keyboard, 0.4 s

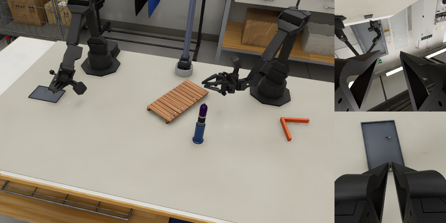R -490 829 1018, -48 81 32, 36 -15 92, 6. L 191 691 908, -99 -1 -13, 13 -26 -96, 36. Camera 887, 3 69 73, 100 -4 0

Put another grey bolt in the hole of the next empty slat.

R> d37 r7 w1 i4 q15 l3 x5
